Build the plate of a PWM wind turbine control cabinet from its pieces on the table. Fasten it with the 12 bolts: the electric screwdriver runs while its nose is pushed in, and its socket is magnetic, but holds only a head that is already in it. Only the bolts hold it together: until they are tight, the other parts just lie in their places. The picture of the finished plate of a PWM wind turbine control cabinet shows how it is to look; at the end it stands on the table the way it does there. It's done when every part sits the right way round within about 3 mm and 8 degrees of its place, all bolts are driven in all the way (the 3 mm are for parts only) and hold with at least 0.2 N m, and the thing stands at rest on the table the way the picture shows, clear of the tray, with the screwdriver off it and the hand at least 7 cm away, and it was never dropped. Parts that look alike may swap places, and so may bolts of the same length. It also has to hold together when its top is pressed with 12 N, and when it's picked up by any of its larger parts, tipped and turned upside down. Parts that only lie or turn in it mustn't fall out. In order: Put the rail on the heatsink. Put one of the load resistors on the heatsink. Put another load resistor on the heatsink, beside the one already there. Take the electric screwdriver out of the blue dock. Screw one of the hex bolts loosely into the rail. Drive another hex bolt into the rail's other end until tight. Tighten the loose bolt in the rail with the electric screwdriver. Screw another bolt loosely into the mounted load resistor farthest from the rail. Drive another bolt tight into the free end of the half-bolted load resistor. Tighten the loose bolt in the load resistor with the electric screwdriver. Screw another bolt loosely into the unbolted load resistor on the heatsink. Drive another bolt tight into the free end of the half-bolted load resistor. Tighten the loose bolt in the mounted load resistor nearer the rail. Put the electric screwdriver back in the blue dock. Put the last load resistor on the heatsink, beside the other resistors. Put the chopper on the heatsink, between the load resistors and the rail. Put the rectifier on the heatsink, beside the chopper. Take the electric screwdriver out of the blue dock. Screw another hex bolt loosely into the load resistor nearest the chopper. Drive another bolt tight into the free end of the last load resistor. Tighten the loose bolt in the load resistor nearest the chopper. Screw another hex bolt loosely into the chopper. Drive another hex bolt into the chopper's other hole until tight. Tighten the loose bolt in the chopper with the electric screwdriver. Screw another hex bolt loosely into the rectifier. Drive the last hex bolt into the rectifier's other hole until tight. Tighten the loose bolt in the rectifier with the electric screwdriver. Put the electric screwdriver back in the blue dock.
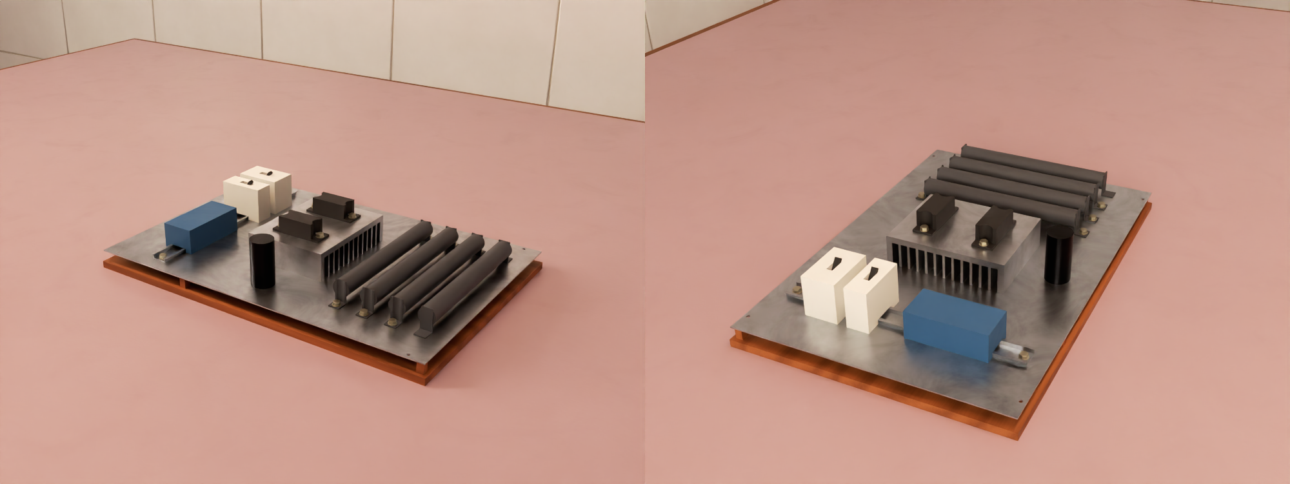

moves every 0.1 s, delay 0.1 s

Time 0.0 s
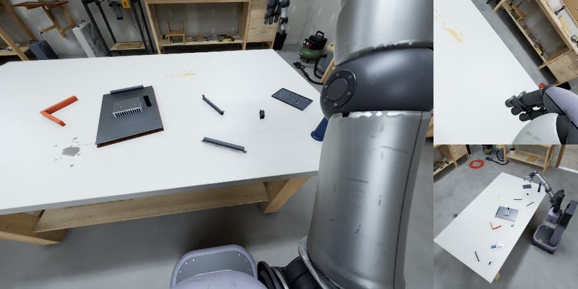C550 R539526370501600500487500599081t513490603i518589604m503589605r489590602e543525287 E493550

R499499499
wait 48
Re501494495
R499500499e502489492
Re502485489
Re503483489
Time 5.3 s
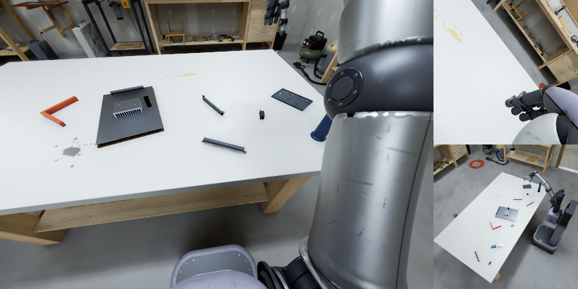C550 R539527370501600500487500599081t513490603i518589604m503589605r489590602e543525286 E493550

Re503480488
Re503478488
Re503476487
Re503475488
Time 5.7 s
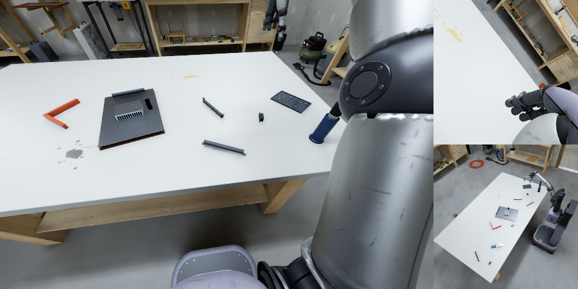C550 R539530370501600500487500599081t513490603i518589604m503589605r489590602e544522283 E493550

Re503474488
Re504473488
Re504472489
Re503471490
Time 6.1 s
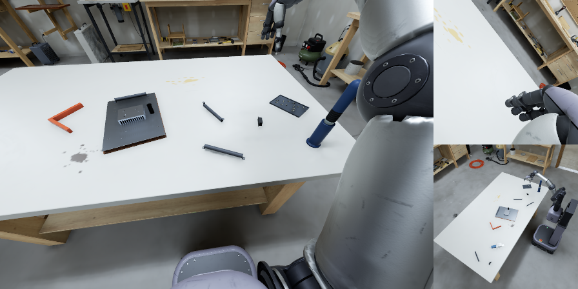C550 R539536370501600500487500599081t513490603i518589604m503589605r489590602e545520279 E493550

Re503470491
Re503469492
Re503469492
R499500499e503468494
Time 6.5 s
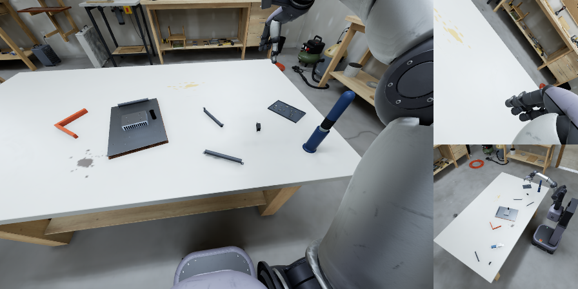C550 R539544370501600500487500599081t513490603i518589604m503589605r489590602e546519276 E493550

Re503468495
Re503468496
Re502468497
Re502468498
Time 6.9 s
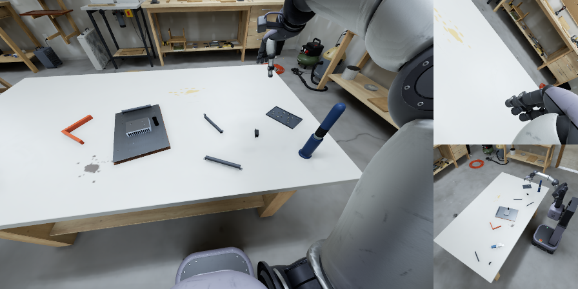C550 R539553370501600500487500599081t513490603i518589604m503589605r489590602e547518274 E493550

Re502468499
Re502468501
Re502468502
Re502469503
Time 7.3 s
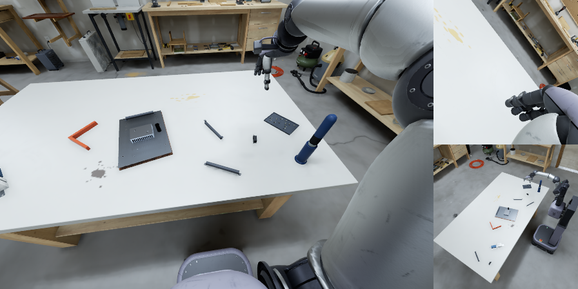C550 R539563370501600500487500599081t513490603i518589604m503589605r489590602e548518273 E493550

Re502469504
Re502470505
Re501470505
Re501471506
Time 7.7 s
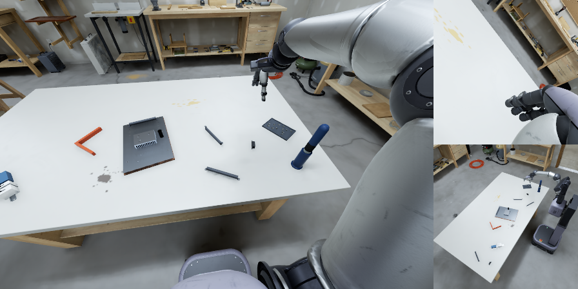C550 R538573370501600500487500599081t513490603i518589604m503589605r489590602e548518274 E493550

Re501472507
Re501474507
Re501476507
Re501477507
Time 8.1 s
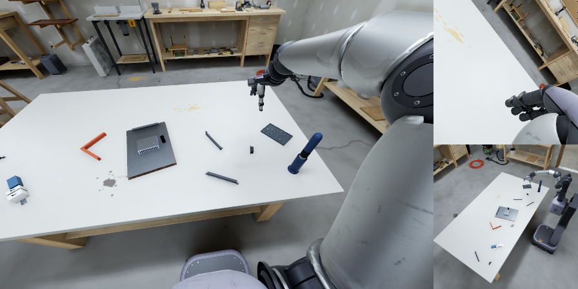C550 R538583370501600500487500599081t513490603i518589604m503589605r489590602e549519276 E493550

Re500479507
Re500480507
Re500482507
R499498499e501483507
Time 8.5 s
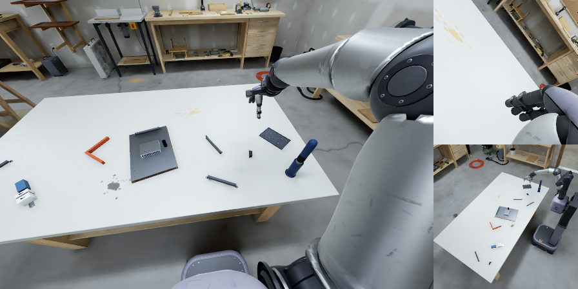C550 R538592370501600500487500599081t513490603i518589604m503589605r489590602e549520279 E493550

Re501484507
hold
Re500488506
hold
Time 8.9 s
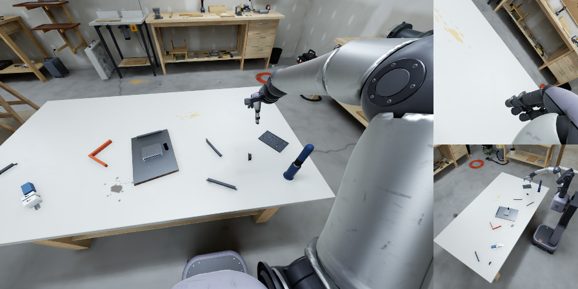C550 R538597370501600500487500599081t513490603i518589604m503589605r489590602e549521281 E493550

Re500489505
R499499499
hold
Re500495503
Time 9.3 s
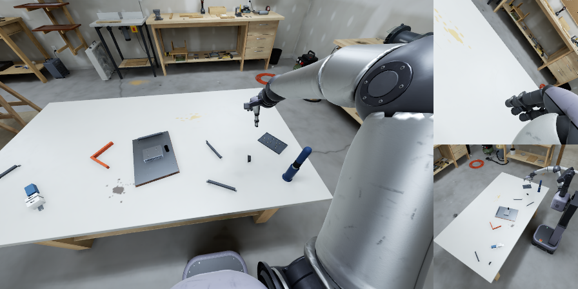C550 R538601370501600500487500599081t513490603i518589604m503589605r489590602e549522282 E493550

hold
hold
hold
hold
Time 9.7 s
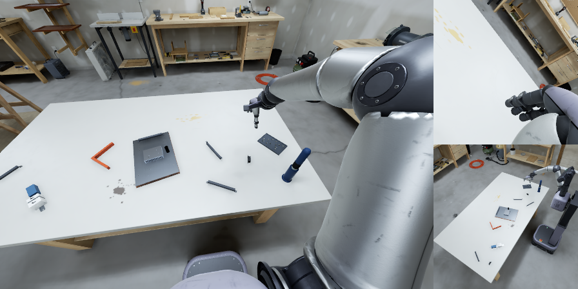C550 R538603370501600500487500599081t513490603i518589604m503589605r489590602e549523283 E493550

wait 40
E495500
E474500
E445500
E420500
E414500
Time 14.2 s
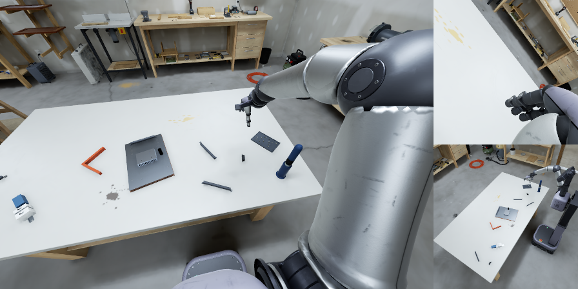C550 R526603373501600500478500597081t513490603i518589604m503589605r489590602e544523287 E487550

E430500
hold
hold
hold
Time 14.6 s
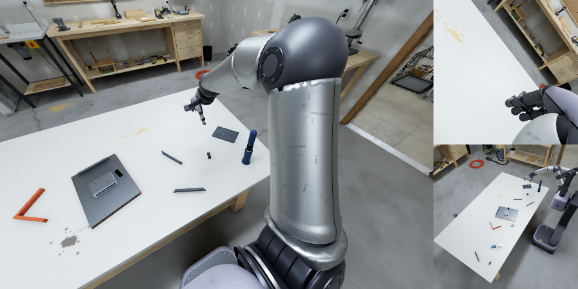C550 R480603373501600501449500586081t513490603i518589604m503589605r489590602e524523297 E469550

hold
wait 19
E505500
E523500
E553500
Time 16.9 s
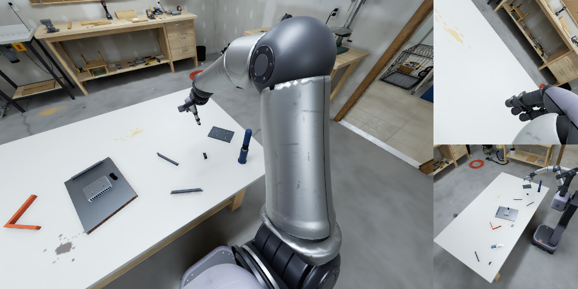C550 R478603373501600501447500585081t513490603i518589604m503589605r489590602e523523298 E468550

E587500
E617500
E636500
E644500
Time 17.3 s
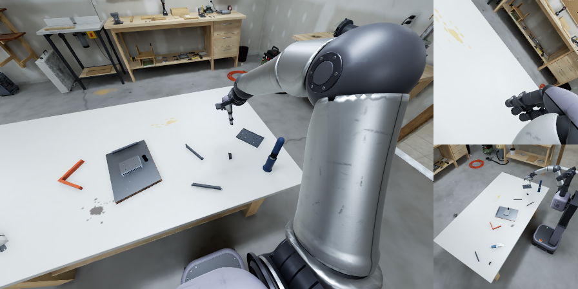C550 R522603373501600500476500597081t513490603i518589604m503589605r489590602e543523288 E486550

E639500
E622500
E593500
E557500
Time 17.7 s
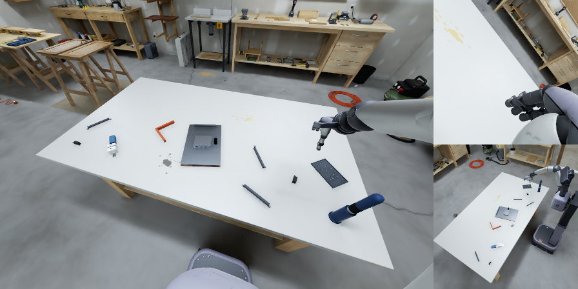C550 R599603336501600499535500594081t513490603i518589604m503589605r489590602e568523254 E521550

R499499500
hold
hold
hold
